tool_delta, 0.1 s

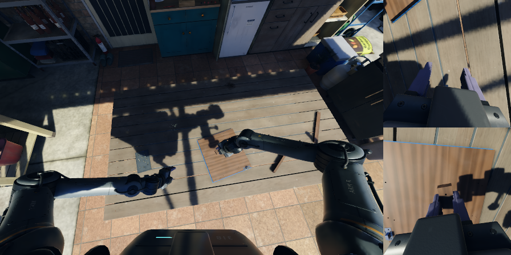R 188 853 167, -18 98 7, -53 -15 83, 25. L -122 841 20, 33 90 27, -23 35 -91, 60. Base. Head 0 69. Camera 943, 0 93 36, 100 0 0

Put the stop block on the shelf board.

R477508514512489521475 L461530480495485475500 B500500500
